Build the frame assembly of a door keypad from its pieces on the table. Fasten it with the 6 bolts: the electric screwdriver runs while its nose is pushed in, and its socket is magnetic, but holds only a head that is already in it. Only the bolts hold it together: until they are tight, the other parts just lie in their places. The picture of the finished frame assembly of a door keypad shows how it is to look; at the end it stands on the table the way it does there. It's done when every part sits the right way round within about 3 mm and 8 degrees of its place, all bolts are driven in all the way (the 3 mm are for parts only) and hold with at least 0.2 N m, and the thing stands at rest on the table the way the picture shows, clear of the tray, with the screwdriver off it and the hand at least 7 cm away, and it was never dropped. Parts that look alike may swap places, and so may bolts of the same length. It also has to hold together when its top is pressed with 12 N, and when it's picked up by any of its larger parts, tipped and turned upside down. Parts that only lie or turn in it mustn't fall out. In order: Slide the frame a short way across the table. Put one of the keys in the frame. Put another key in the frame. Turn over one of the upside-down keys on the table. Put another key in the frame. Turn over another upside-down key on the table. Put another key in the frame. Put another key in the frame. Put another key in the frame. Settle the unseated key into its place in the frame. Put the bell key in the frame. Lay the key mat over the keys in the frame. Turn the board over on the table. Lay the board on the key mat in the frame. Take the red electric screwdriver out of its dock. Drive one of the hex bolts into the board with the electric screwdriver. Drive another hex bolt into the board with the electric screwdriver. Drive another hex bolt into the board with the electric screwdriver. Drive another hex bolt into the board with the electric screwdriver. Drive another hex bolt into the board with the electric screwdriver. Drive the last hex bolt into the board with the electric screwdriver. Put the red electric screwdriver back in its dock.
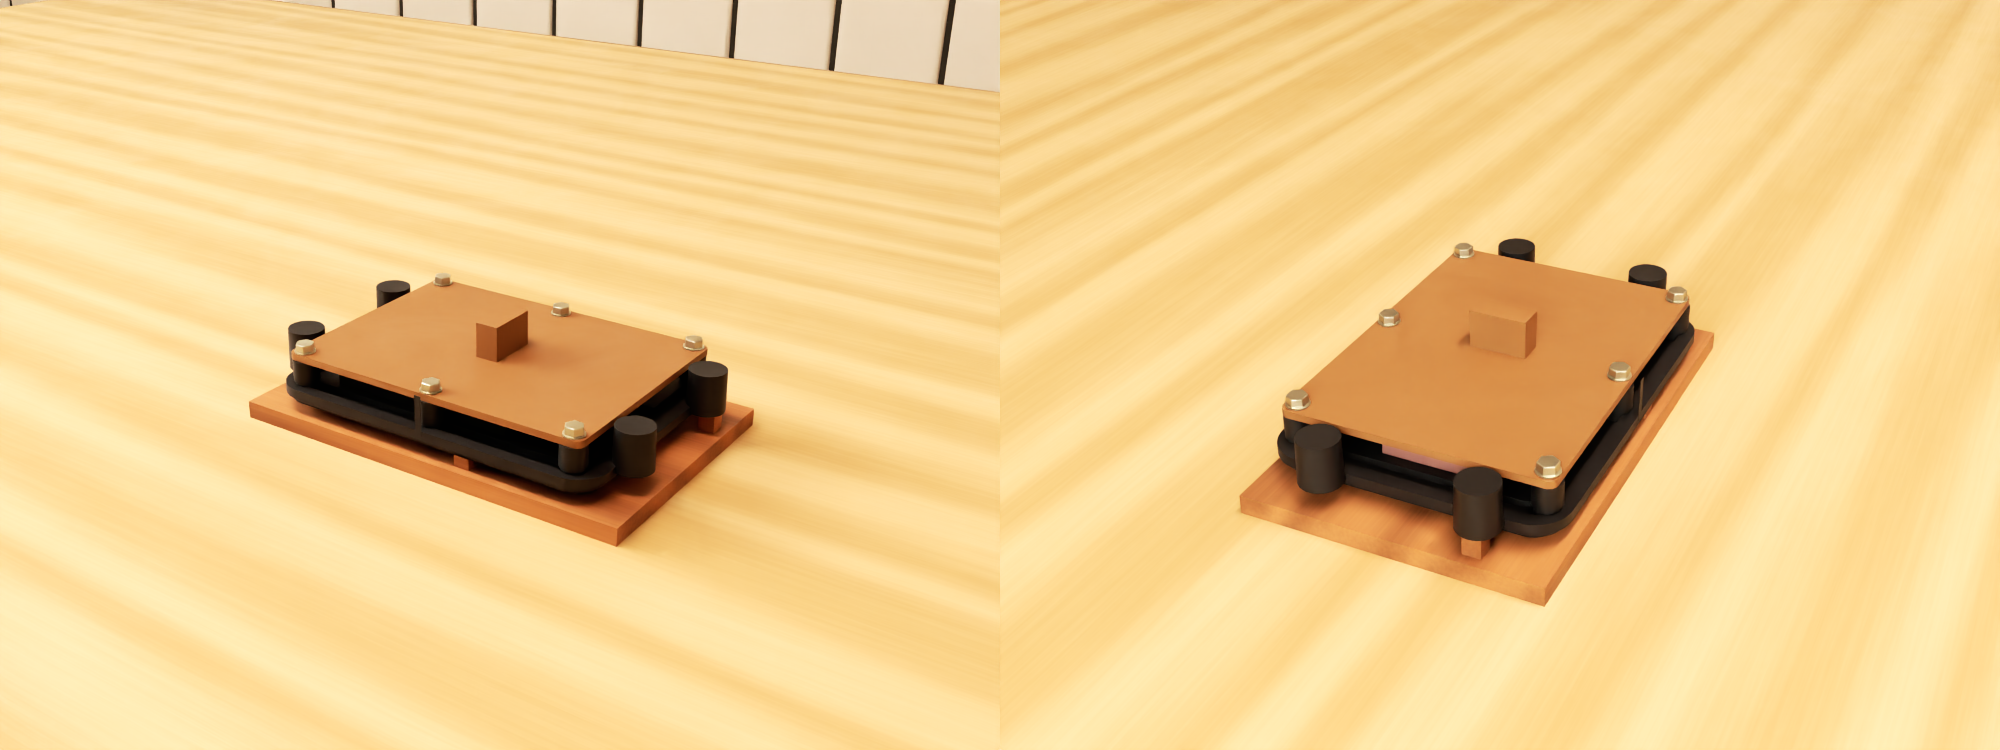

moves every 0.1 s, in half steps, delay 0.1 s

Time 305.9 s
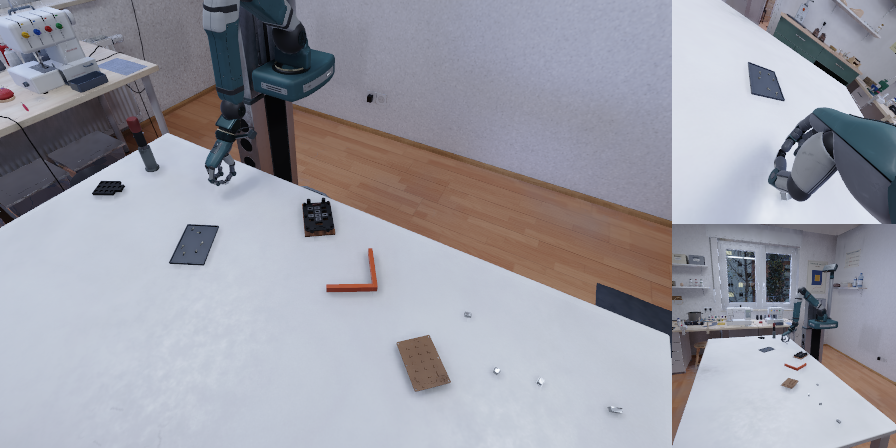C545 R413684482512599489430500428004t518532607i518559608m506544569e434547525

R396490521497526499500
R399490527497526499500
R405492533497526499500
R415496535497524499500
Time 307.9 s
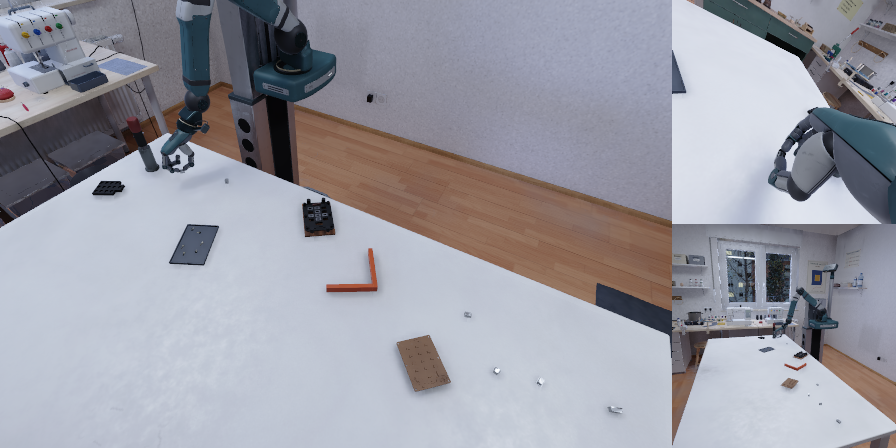C545 R380681491509598482411500455004t518532607i518559608m506544569e420547536

R504500498 B531500502
B537500502
B543500502
B548500502
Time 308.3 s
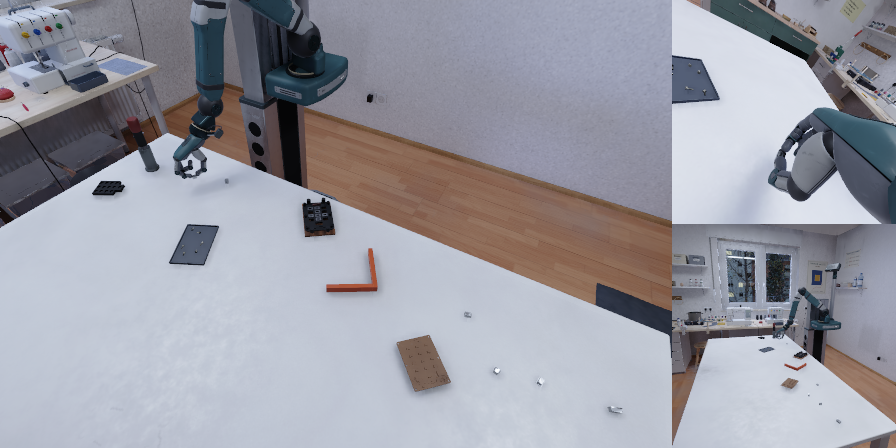C545 R393681483509598482411500455004t518532607i518559608m506544569e431547529

R502500499 B553500503
B558500503
B562500503
B565500502
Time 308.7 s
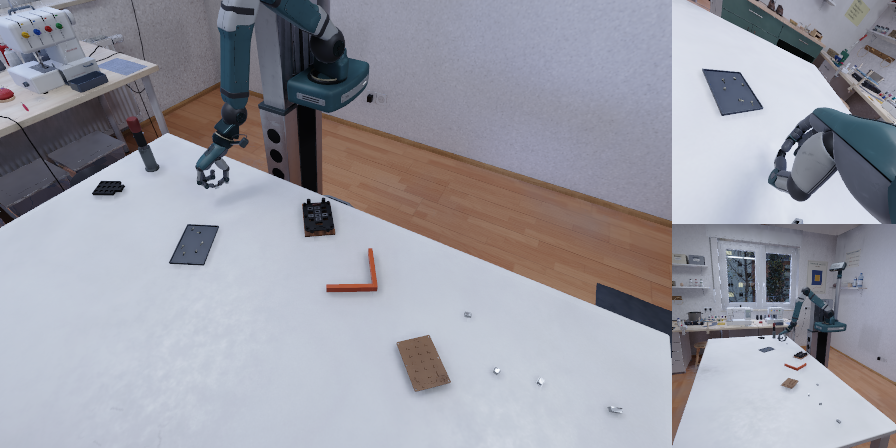C545 R415681470510598482411500454004t518532607i518559608m506544569e452547517

B568500502
B570500503
B571500503
B572500503
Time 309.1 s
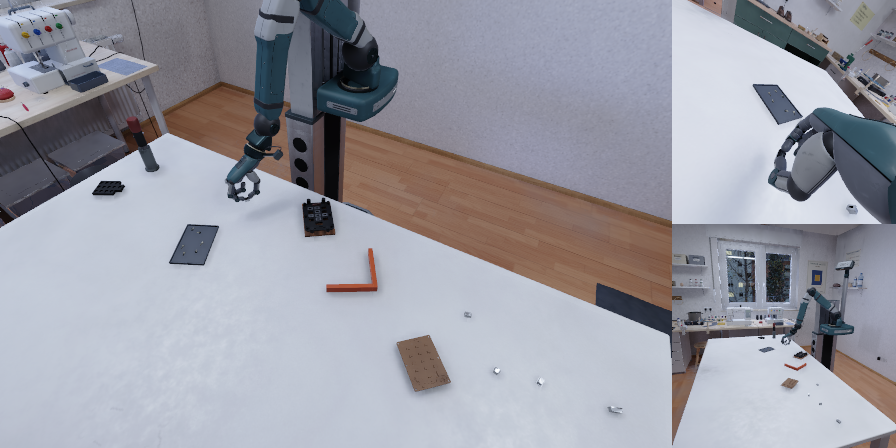C545 R441681455510598482411500454004t518532607i518559608m506544569e477547502

B572500503
B571501503
B570501503
B567500501
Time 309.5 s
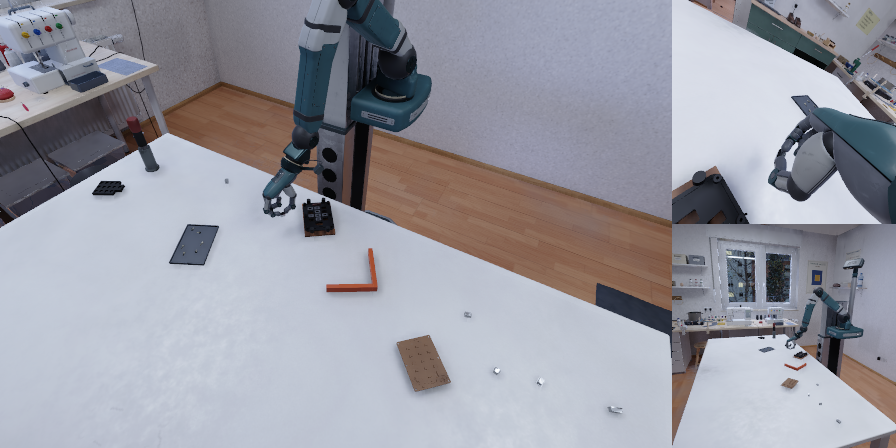C545 R470681439510598482412500452004t518532607i518559608m506544569e506547487

R499500503 B565500500
B561500502
B557500502
R499498498 B553500502
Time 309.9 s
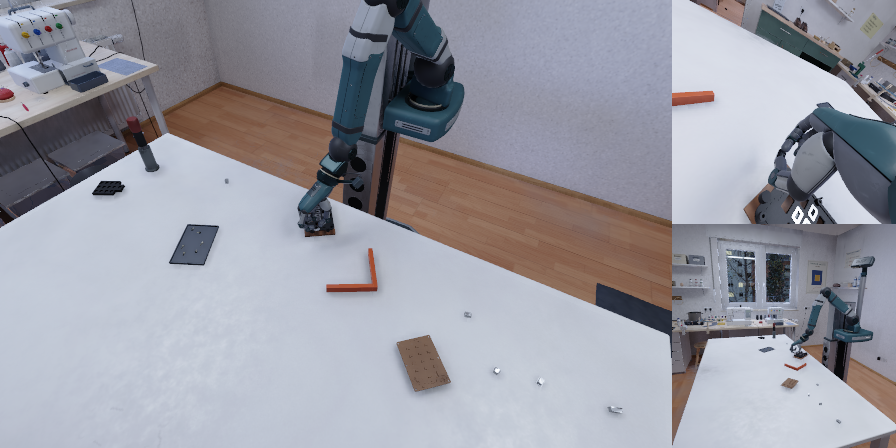C545 R495681425510598482412500452004t518532607i518559608m506544569e531547473

B548500502
R500500500 B543500502
B537500501
B530500501
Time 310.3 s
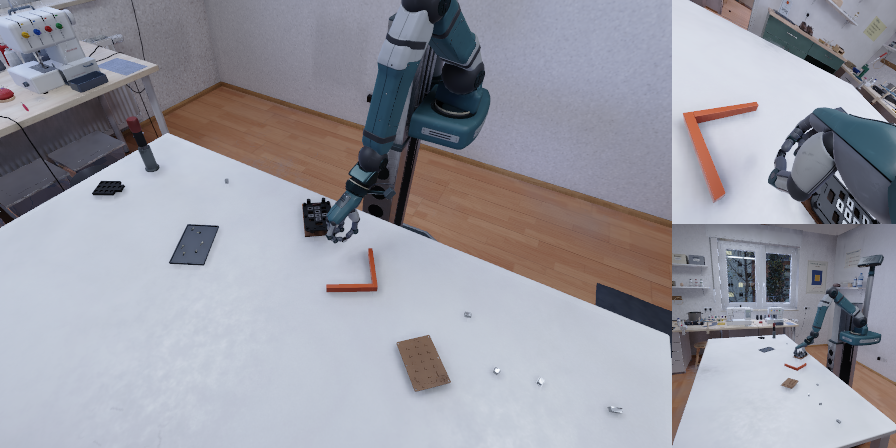C545 R513681415510598482412500452004t518532607i518559608m506544569e550547462

R498500501 B523500501
B517500501
B510500500
R498500501 B504500498
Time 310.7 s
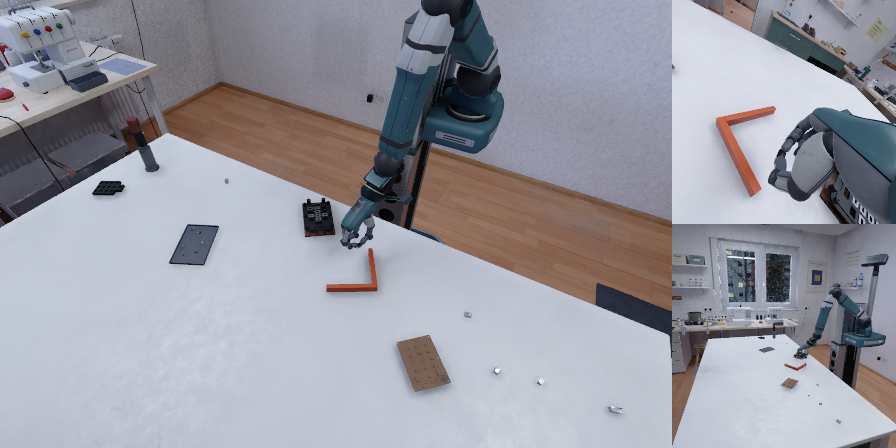C545 R521681411510598482412500452004t518532607i518559608m506544569e560547457

R492500507500502500500 B500500490
R482500515500506500500 B499500476
R472500523500508500500 B499500461
R464500529500512500500 B500500448
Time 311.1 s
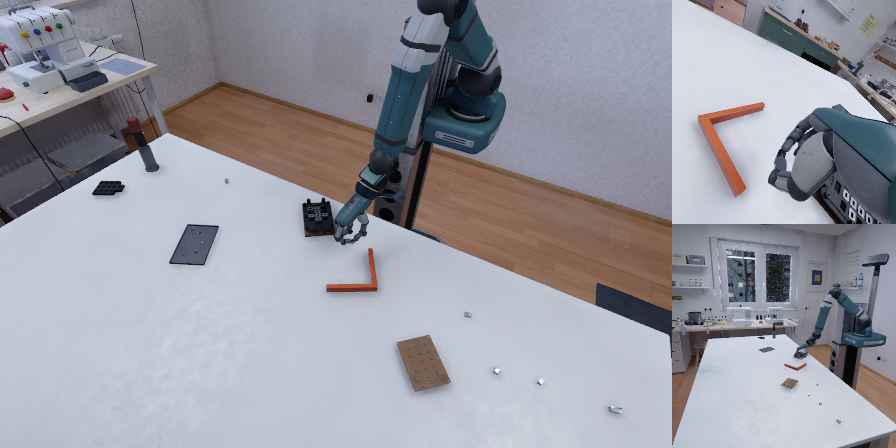C545 R515681416509598482409500458004t518532607i518559608m506544569e558547459

R467498530498512501500 B500500439
R483498515497508499500 B500500433
R494500501 B500500429
R497500499499502498500 B500500428
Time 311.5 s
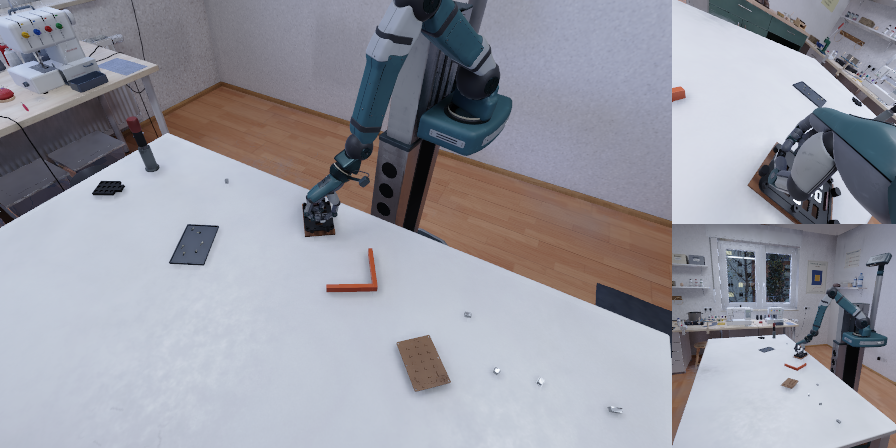C545 R494681438504598479401500483004t518532607i518559608m506544569e547547469

R498500501 B500500431
B500500437
R501500501501498501500 B500500445
R504500501 B500500457
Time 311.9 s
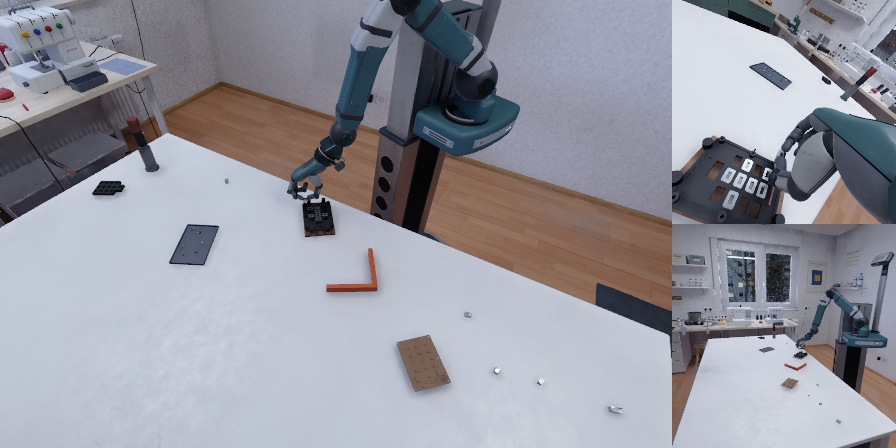C545 R481681459500598478400501504004t518533606i518559608m506544569e540548480

R507500496501496501500 B500500470
R513500474503490500500 B500500485
R518500457503488500500
R518500457500490500500
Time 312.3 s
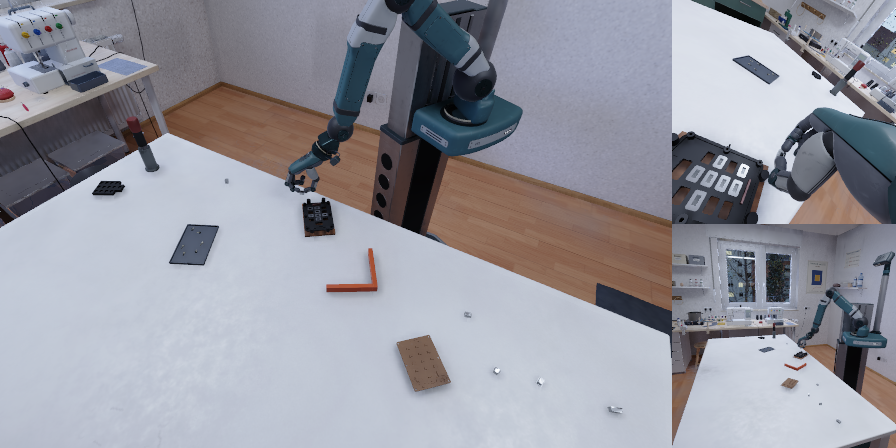C545 R480681465499598480400500506004t518533606i518559608m506544569e538547484

R512498471500494500500
R506500484500496500500
R502500491
hold
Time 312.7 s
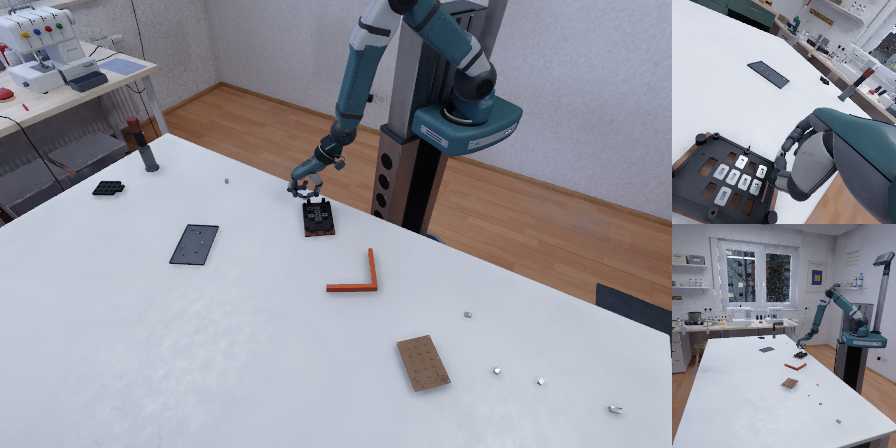C545 R482681459500598480400500502004t518533606i518559608m506544569e539547480

hold
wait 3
Ri500498500
hold
hold
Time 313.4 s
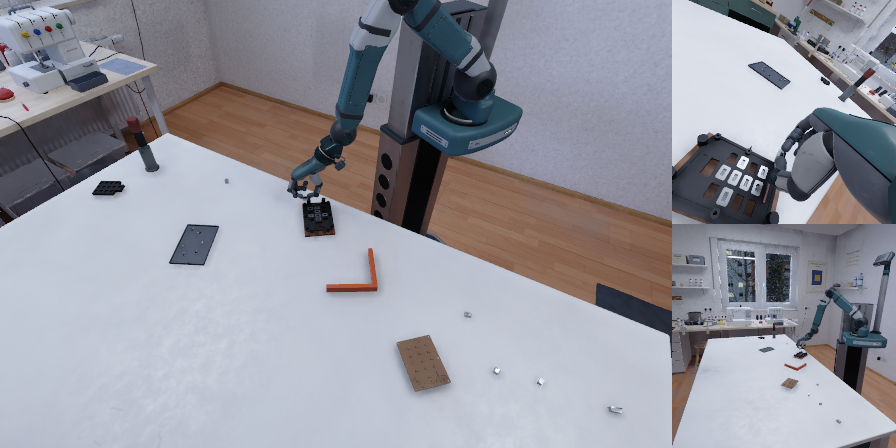C545 R482681459500598480400500501004t518533606i518559608m506544569e539547480

hold
hold
hold
hold
hold
hold
hold
hold
hold
Ri500498499
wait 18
Ri500497498
hold
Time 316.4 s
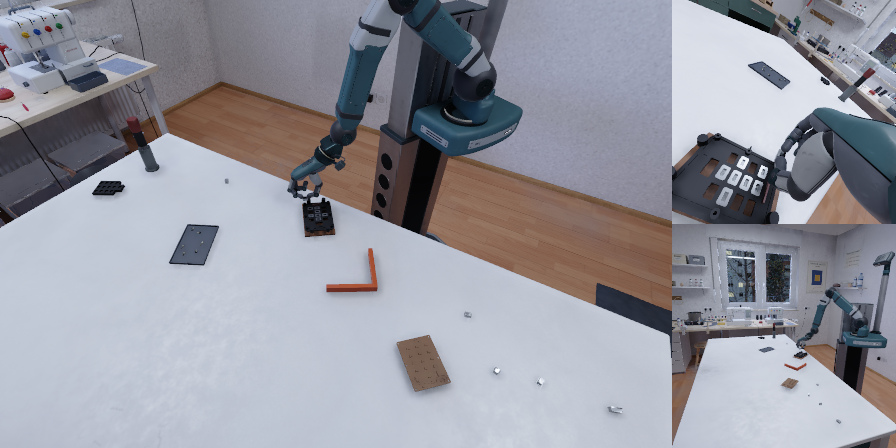C545 R482681459500598480400500501004t518533606i518558609m506544569e539547480

hold
hold
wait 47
R504500501
R524504499500498500500
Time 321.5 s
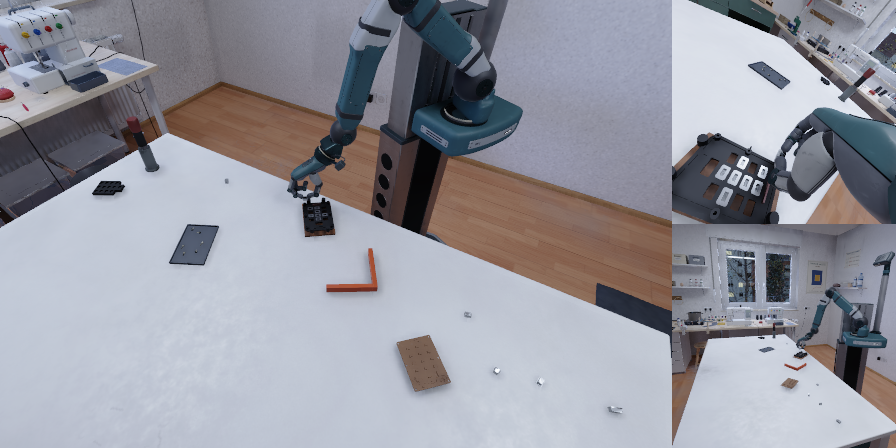C545 R482681459500598480400500501004t518532607i518558608m506544569e539547480

R548508499502494501500
R559510498502494501500
R557512498501494498500
R537522497501496498500
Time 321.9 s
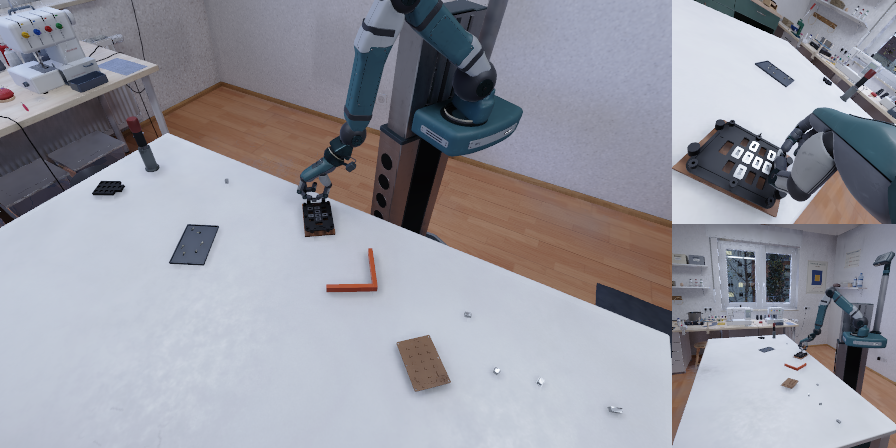C545 R491683459500598480400500499004t518532607i518558608m506544569e540546479

R517530496
R505522497
hold
hold
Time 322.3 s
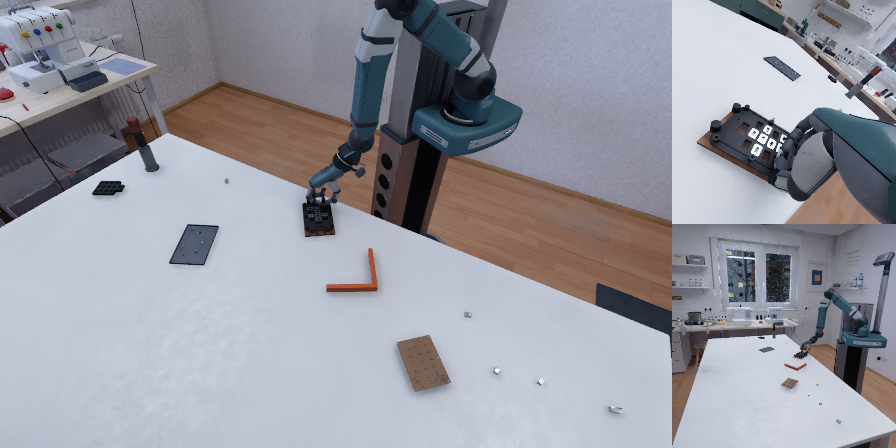C545 R496688458501598481400500497004t518532607i518558608m506544569e538549477

hold
hold
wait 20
R502500501502498501500
R502502501504496501500
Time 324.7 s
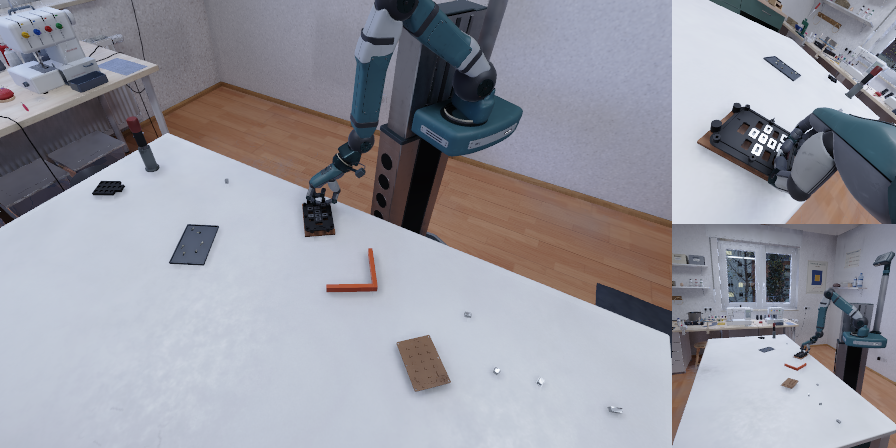C545 R496688458501598481400500497004t518532607i518558608m506544569e538549477

R502506501503496500500
R501506498
R501504498
R500504500
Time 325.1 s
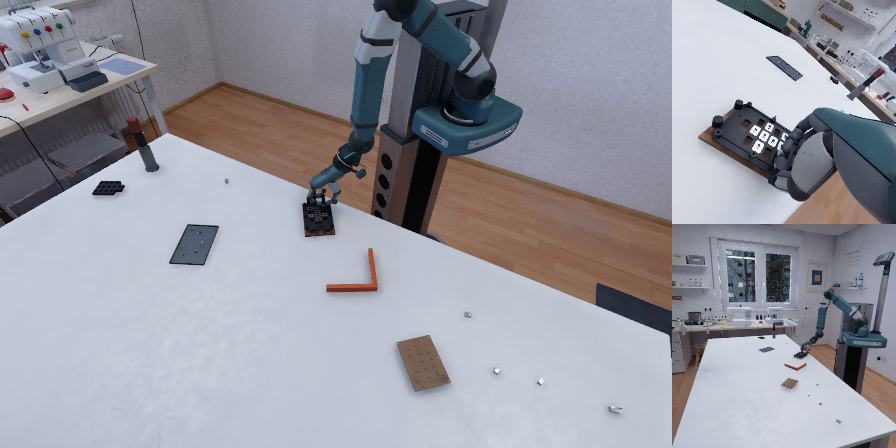C545 R496688458501598482400500494004t518532607i518558608m506544569e537550477

hold
hold
R501500498
hold
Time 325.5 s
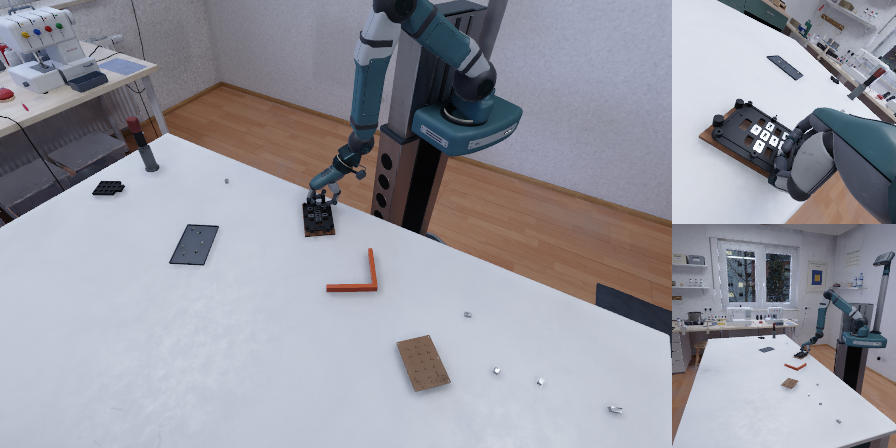C545 R496689458501598482400500494004t518532607i518558608m506544569e537551477

R502502501
hold
R502500501
R500500503
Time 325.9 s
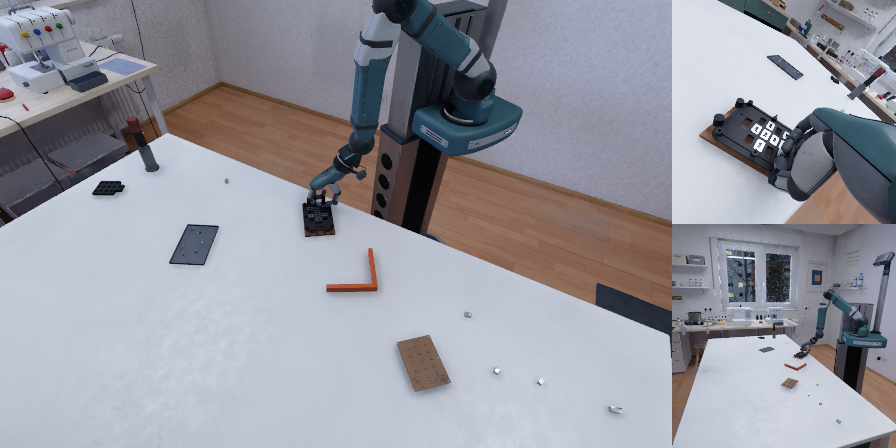C545 R497689459501598482400500494004t518532607i518558608m506544569e537551477

hold
hold
R498502499
hold
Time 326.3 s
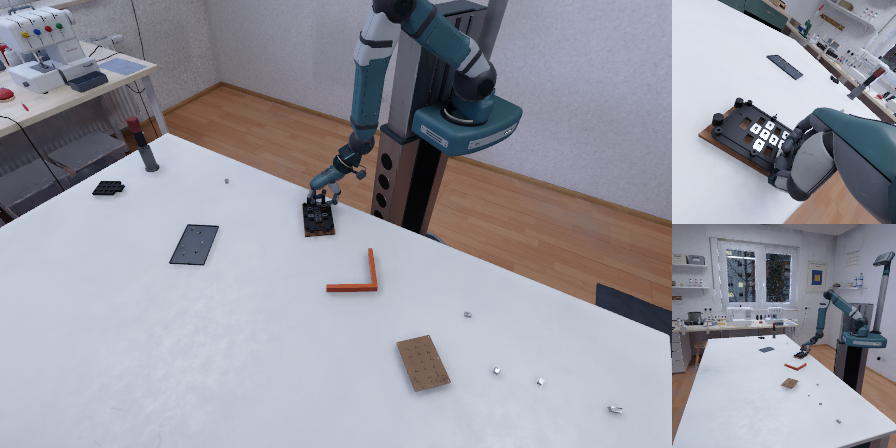C545 R497689459501598482400500494004t518532607i518558608m506544569e537551477

hold
R501500498
hold
hold
R502500501
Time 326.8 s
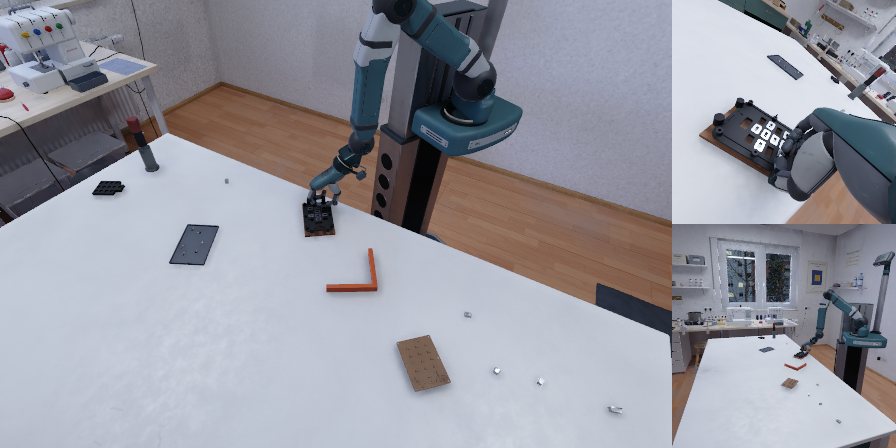C545 R497690458501598482400500494004t518532607i518558608m506544569e536551477

hold
R502502501
R500504500
hold
hold
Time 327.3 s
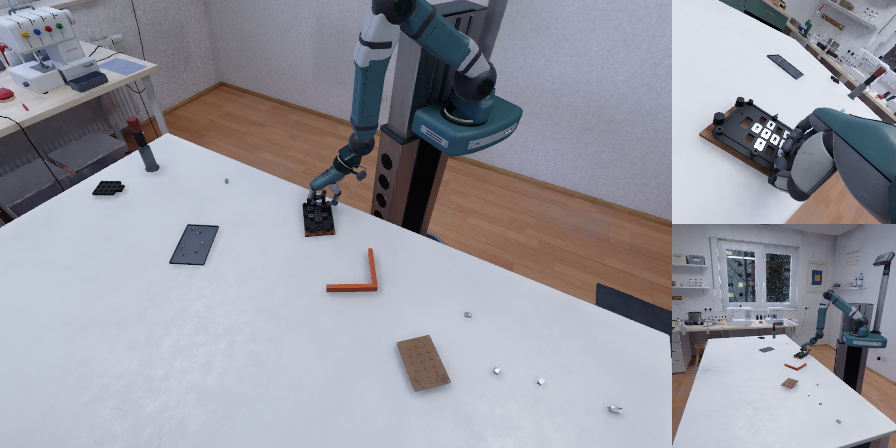C545 R497690459501598482400500494004t518532607i518558608m506544569e536551477

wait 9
R498500499
hold
hold
R500502500
hold
R502500501
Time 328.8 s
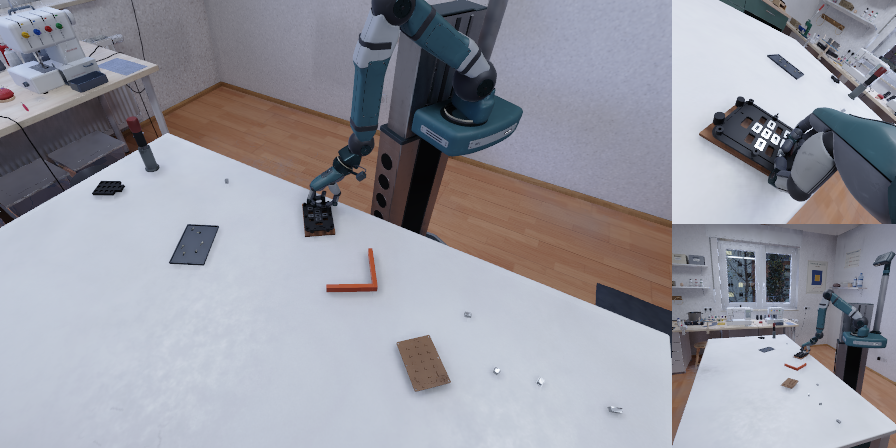C545 R497690458501598482400500494004t518532607i518558608m506544569e536552477

R500500503
hold
R499500502
hold
R498500499
hold
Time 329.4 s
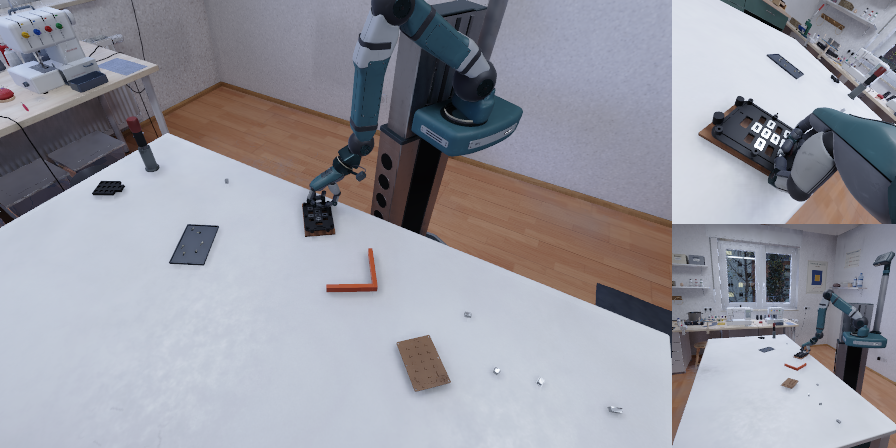C545 R496690459501598482400500494004t518532607i518558608m506544569e536552477

R501500498
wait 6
Ri500499499
Rt500501500i500499500
Rt500498500i500502500
Rt500495502i500504500
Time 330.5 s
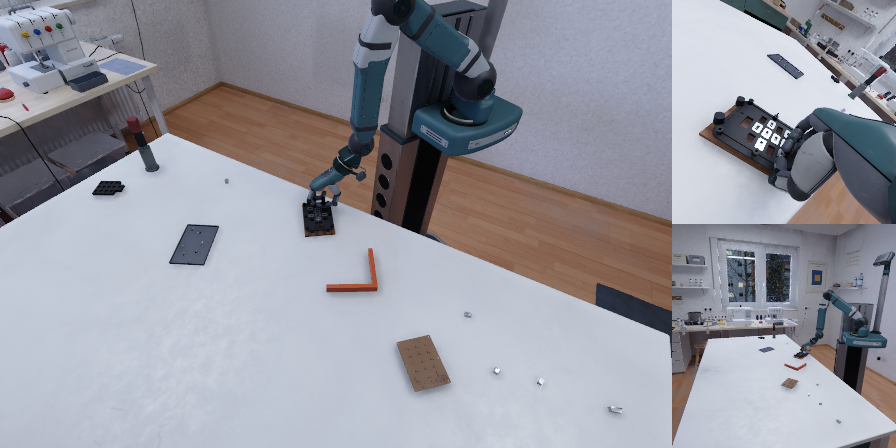C545 R497690459501598482400500494004t518533607i518558608m506544569e536552477

Rt500495500i500505500
Rt500498500i499504500
Rt500500499
hold
